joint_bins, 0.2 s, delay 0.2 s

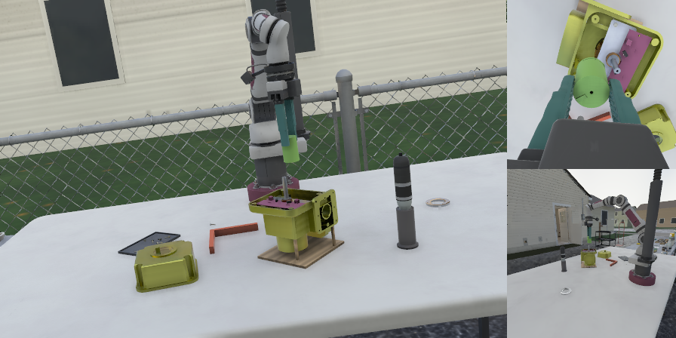R joints -5 32 68 -28 96 -86, 463 44 1031, -1 1 -100, 88 -47 -1, 35. Camera 1689 -28 1258, -97 -2 -23, 2 99 -14

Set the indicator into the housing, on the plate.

131 135 129 134 117 133 80
